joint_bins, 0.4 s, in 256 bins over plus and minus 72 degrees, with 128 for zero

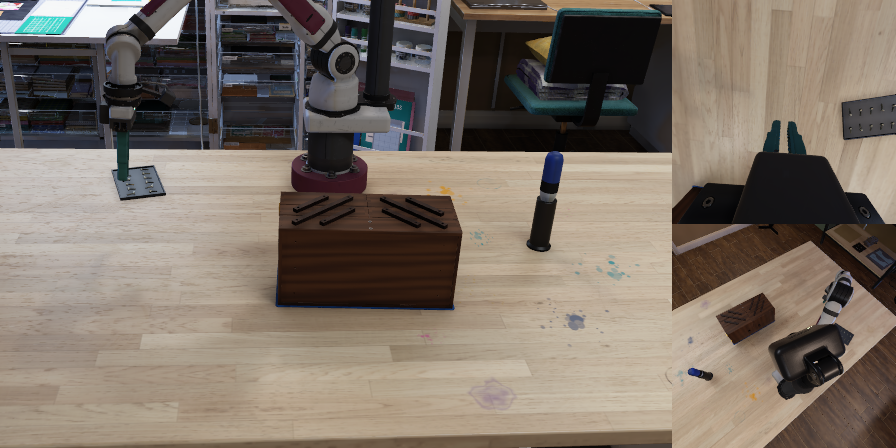R joints 64 37 91 -11 55 8, 211 -416 125, 8 -7 -99, -100 -1 -8, 10. Camera 1669 -161 808, -87 9 -48, 8 100 4

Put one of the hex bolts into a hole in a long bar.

148 131 133 132 117 99 32
